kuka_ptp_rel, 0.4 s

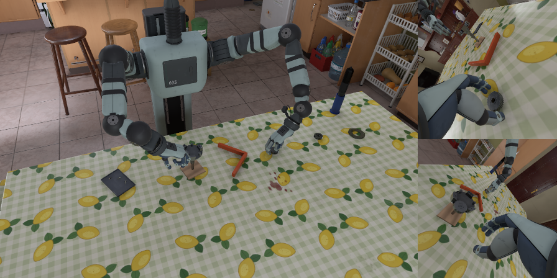R joints 129 8 -7 70 -62 -46 -48, 549 -140 155, -1 0 -100, 3 100 0, 30, tips 12 18 105, 20 61 106, 5 61 105, -8 34 56. L joints 132 44 4 95 -6 -40 -103, 472 298 17, 0 -1 -100, -23 97 -1, 52, tips 12 -7 104, 20 -72 105, 5 -71 105, -8 -34 55. Torso joints 607. Base. Camera 1208 -268 882, -69 26 -68, 34 94 1

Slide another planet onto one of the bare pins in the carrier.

R: GRIP(30.0)
L: PTP_REL {A1 -0.51, A2 -0.05, A3 0.18, A4 -0.22, A5 -0.16, A6 0.15, A7 -0.02}
L: GRIP(52.1)
